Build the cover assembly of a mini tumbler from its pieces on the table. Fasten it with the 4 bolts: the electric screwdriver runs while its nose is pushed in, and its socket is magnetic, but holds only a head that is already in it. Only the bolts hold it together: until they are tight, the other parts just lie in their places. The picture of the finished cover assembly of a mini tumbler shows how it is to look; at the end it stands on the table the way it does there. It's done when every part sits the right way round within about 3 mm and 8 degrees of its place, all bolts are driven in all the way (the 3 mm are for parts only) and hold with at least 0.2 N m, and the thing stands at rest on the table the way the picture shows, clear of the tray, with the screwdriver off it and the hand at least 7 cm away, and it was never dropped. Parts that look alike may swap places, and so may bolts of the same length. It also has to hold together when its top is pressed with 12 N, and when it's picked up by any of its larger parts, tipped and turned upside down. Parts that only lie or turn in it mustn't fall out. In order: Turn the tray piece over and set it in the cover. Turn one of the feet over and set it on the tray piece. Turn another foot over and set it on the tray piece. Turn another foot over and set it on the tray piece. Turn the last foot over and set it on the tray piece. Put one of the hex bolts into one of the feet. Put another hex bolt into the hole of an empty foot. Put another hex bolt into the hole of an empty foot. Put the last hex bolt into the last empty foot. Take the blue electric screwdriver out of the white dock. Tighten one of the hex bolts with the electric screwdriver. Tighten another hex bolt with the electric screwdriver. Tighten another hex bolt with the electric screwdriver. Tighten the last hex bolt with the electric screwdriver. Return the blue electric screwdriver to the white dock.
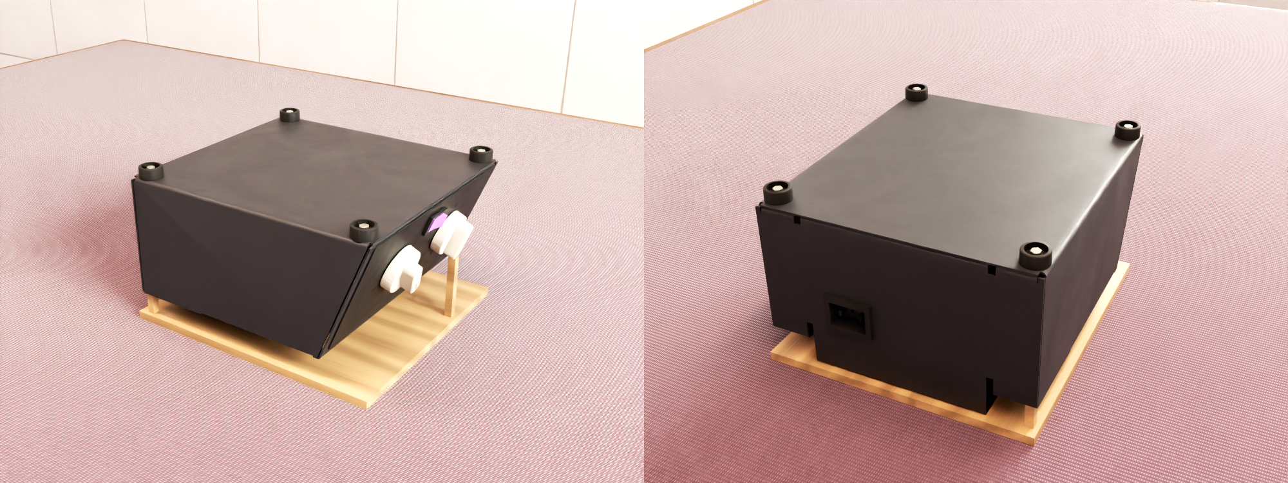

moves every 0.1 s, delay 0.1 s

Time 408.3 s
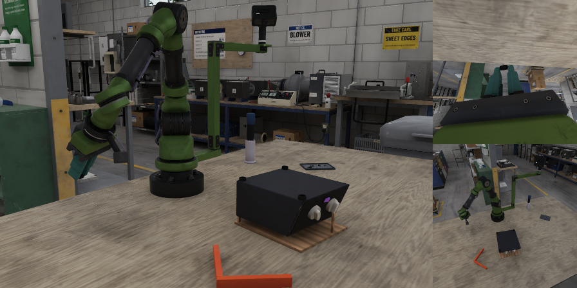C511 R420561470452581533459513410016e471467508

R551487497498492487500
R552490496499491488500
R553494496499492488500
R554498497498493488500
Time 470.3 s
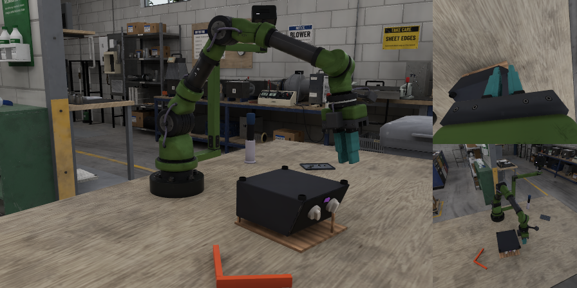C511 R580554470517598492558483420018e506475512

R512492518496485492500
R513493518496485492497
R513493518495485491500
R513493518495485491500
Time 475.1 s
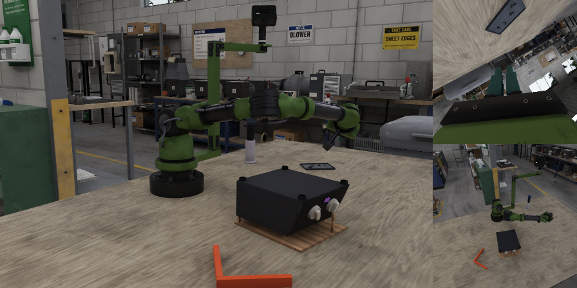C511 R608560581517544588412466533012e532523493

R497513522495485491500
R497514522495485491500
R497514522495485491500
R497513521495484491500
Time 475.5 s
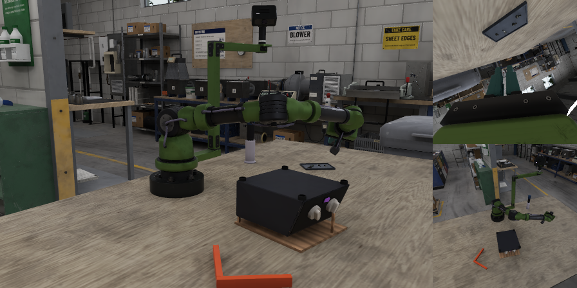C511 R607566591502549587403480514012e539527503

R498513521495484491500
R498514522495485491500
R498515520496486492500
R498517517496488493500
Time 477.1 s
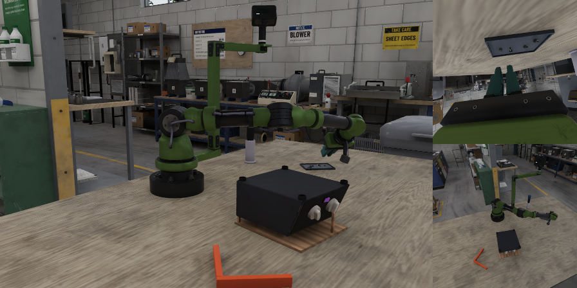C511 R605580606483560578402500479012e546534526

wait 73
R500507500
R501522500
R501529499499500500500
R500521499
R500508499
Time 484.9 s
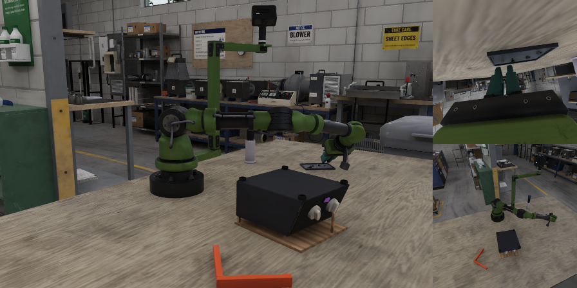C511 R605588605483561578402500479012e547538527

hold
hold
hold
hold
R500500500
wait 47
R500500500500500500497
hold
hold
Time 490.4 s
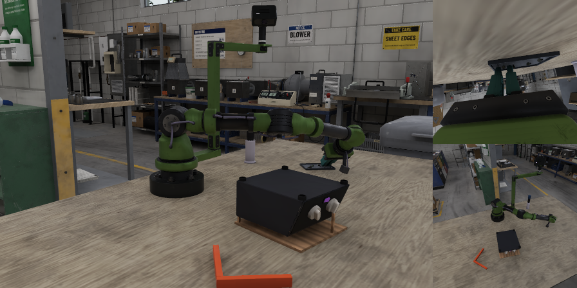C511 R605590605483561578402500479012e547539527

hold
R500500500500500500497
hold
hold
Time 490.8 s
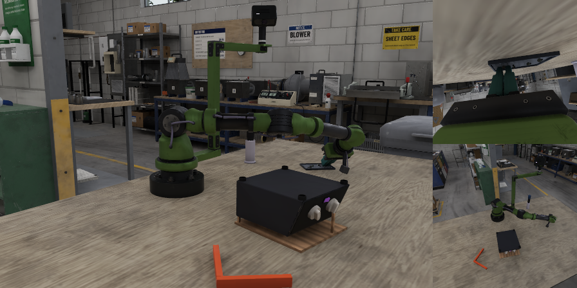C511 R605590605483561578402500479006e547539527

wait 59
R500499500
R500493500
R499486499
R497477495498500500500
R494472490496500500500
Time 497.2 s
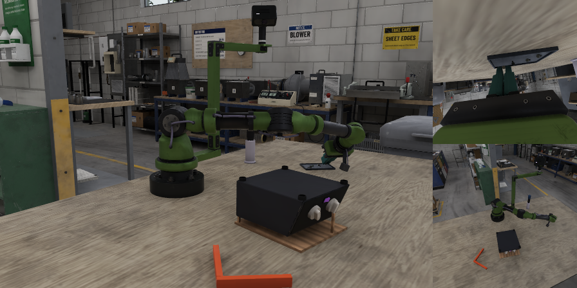C511 R605587605483561578402500479006e547537526

R487476478492501499500
R480484465487502499500
R476489457484503499500
R475490454483503499500
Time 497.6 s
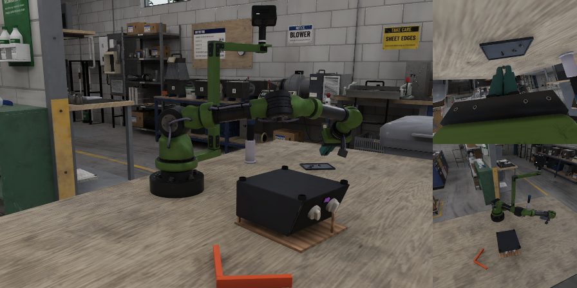C511 R600577596485570570402499481006e543523516

R474490453482502499500
R474491453482502499500
R474491453483502499500
R474490452482502499500
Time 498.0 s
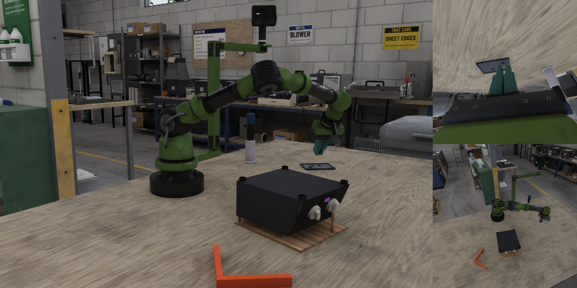C511 R589573576490586551401497486006e532504506

R474490453482502499500
R475489454482503499500
R475490453482503499500
R474490452483502499500
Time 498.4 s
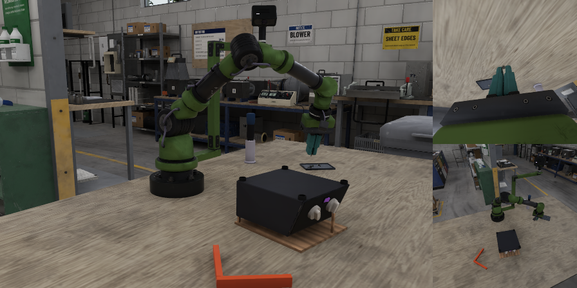C511 R578568556494596527400496491006e518488504

R474489452483502500500
R474488453482503500500
R474488453482503499500
R474488452482502499500e467479516
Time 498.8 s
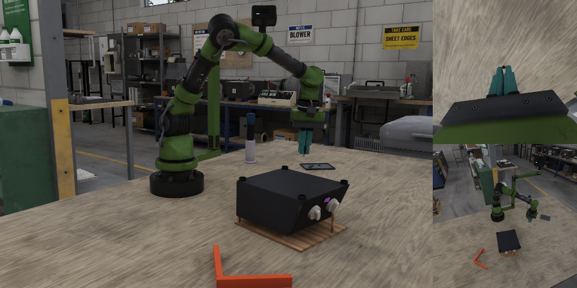C511 R567564535496600502400496497006e503475508

R474487452482502499500
R473486453482502499500
R474486453483502499500
R475487454483502499500
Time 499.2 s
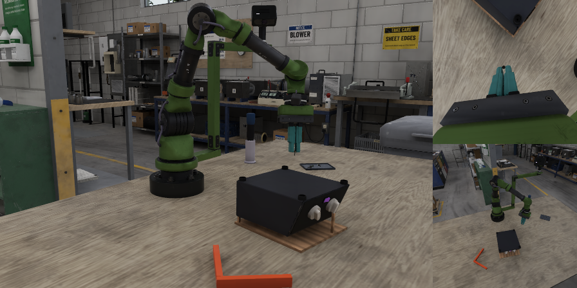C511 R555559515497597477400498502006e488467517

R480495464486502499500
R486505476491502500500
R493510488495501500500
R498511497
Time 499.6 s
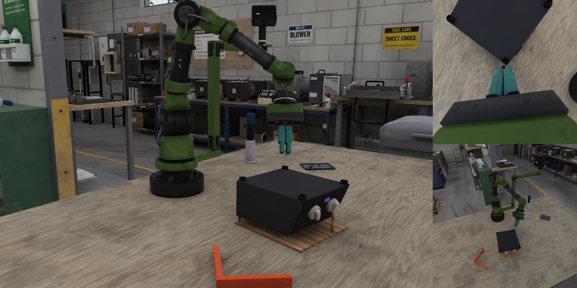C511 R546557499498591458400500505006e481463526

R501507500
hold
hold
R500500500
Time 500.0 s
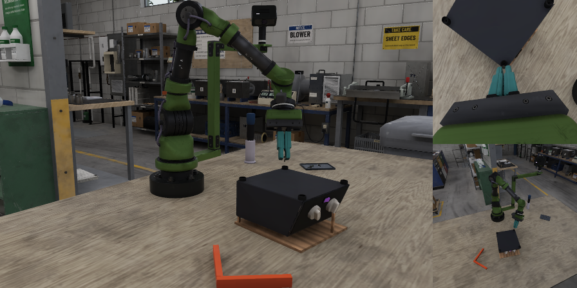C511 R546560499498590457400500505006e483464524

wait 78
R500502498
R500506496
R500509495499500501500
R500506496
hold
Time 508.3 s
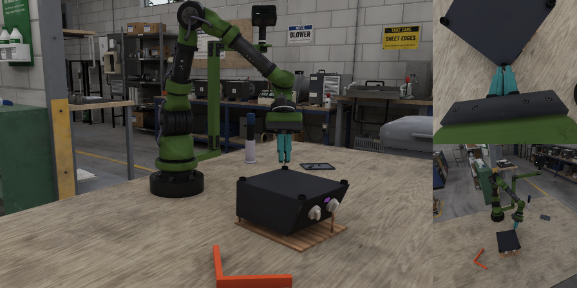C511 R546562497497590456400499505006e484465521

hold
R500500500
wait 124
R500501500
R500503500501500501500
R500504500
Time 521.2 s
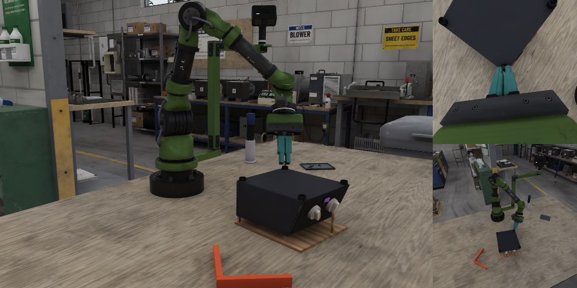C511 R546563497497590456400499505006e485465521

hold
hold
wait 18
R500499500
R500498500500500500500
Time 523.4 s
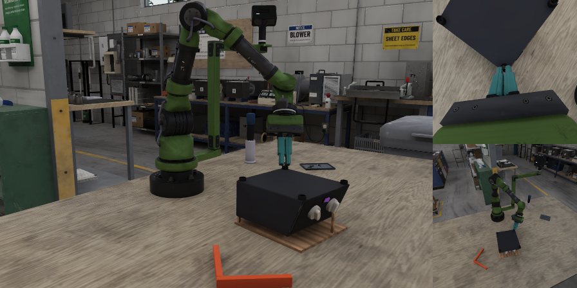C511 R546563497496590456400498505006e486465520

R500498500
R500499500
hold
hold
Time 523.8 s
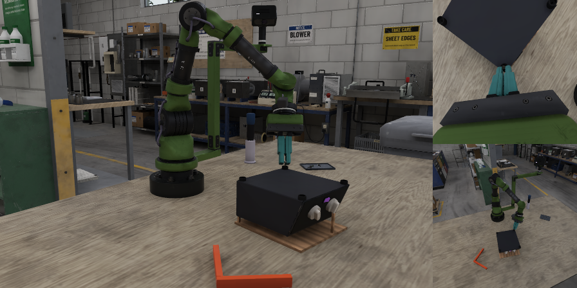C511 R546563497496590456400498505006e485465520

hold
hold
hold
hold
hold
hold
hold
hold
hold
hold
hold
hold
hold
hold
hold
hold
hold
hold
hold
hold
hold
hold
hold
hold
hold
hold
hold
hold
hold
hold
hold
hold
hold
hold
hold
hold
hold
R499502500499500500500
R499503500
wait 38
R500501500
R500501500501500500500
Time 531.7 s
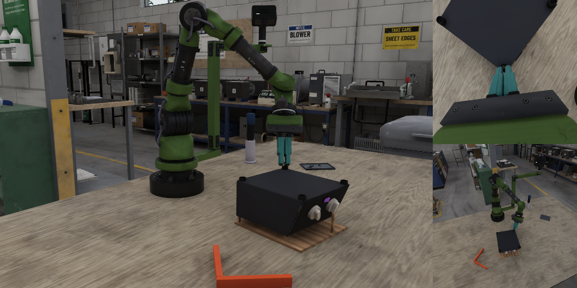C511 R546563497496589455400498505006e486465520

hold
hold
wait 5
R501501500500500500506
hold
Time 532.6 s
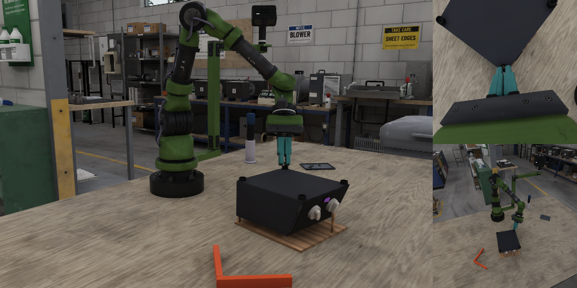C511 R546563497496590456400498505006e485465520

hold
hold
hold
hold
